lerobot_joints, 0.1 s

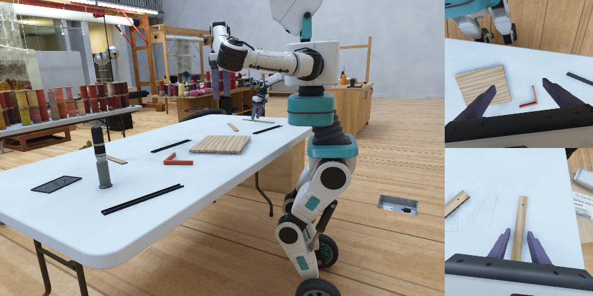R joints 78 73 -104 41 -68 51 -10, 453 -753 29, 30 -16 -94, -46 -89 0, 46. L joints 99 47 -71 111 -74 111 -111, 391 203 290, 0 0 -100, -1 100 0, 128. Torso joints 329. Base. Camera 0 1409 409, 30 -91 -26, -95 -30 -5
{"right_j1.pos": 77.8, "right_j2.pos": 73.4, "right_j3.pos": -104.5, "right_j4.pos": 40.8, "right_j5.pos": -68.4, "right_j6.pos": 50.7, "right_j7.pos": -9.7, "right_grip.pos": 36, "left_j1.pos": 99.3, "left_j2.pos": 47.0, "left_j3.pos": -71.3, "left_j4.pos": 111.3, "left_j5.pos": -73.9, "left_j6.pos": 110.9, "left_j7.pos": -111.3, "left_grip.pos": 100, "t1.pos": 329.5, "forward.pos": 0.0, "left.pos": 0.0, "turn_left.pos": 0.0}

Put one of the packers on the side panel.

{"right_j1.pos": 75.5, "right_j2.pos": 71.2, "right_j3.pos": -103.9, "right_j4.pos": 37.3, "right_j5.pos": -66.0, "right_j6.pos": 50.0, "right_j7.pos": -11.6, "right_grip.pos": 36, "left_j1.pos": 99.3, "left_j2.pos": 46.9, "left_j3.pos": -71.3, "left_j4.pos": 111.3, "left_j5.pos": -73.8, "left_j6.pos": 110.9, "left_j7.pos": -111.3, "left_grip.pos": 100, "t1.pos": 329.5, "forward.pos": 0.0, "left.pos": 0.0, "turn_left.pos": 0.0}
